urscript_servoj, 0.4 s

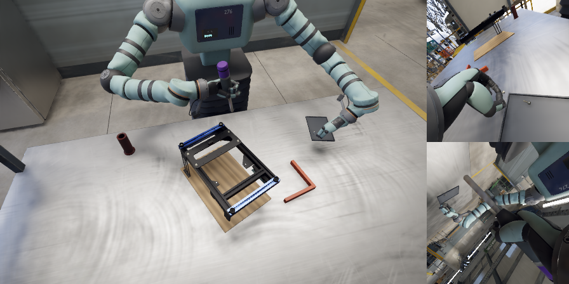R joints 49 51 -44 110 -53 44 11, 448 -2 299, 55 83 -6, -83 55 0, 0, tips 31 55 86, 16 29 61, 5 27 61. L joints 34 48 -18 62 124 -97 -36, 487 343 37, -21 -15 -97, -43 90 -5, 0, tips 15 -34 89, 16 -45 91, 6 -37 56. Torso joints 255. Base. Camera 996 -194 744, -63 10 -77, 20 98 -4
servoj([0.8497, 0.8883, -0.7616, 1.9268, -0.9186, 0.7614, 0.1872]) # right
rq_move(255) # right
set_thumb([0.031, 0.055, 0.086]) # right
set_index([0.016, 0.029, 0.061]) # right
set_middle([0.005, 0.027, 0.061]) # right
servoj([0.5934, 0.8335, -0.3079, 1.0840, 2.1612, -1.7005, -0.6254]) # left
rq_move(255) # left
set_thumb([0.015, -0.034, 0.089]) # left
set_index([0.016, -0.045, 0.091]) # left
set_middle([0.006, -0.037, 0.056]) # left
set_torso([0.255])
set_base([0.000, 0.000, 0.0000])

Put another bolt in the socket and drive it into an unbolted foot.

servoj([0.6835, 0.8749, -0.6466, 1.9549, -0.8251, 0.7494, 0.1171]) # right
set_thumb([0.028, 0.059, 0.084]) # right
set_index([0.018, 0.038, 0.045]) # right
set_middle([0.004, 0.039, 0.046]) # right
servoj([0.5093, 0.8468, -0.2804, 1.2734, 2.0636, -1.4740, -0.3893]) # left
set_thumb([0.015, -0.035, 0.088]) # left
set_index([0.016, -0.044, 0.090]) # left
set_base([0.000, 0.000, 0.0002])
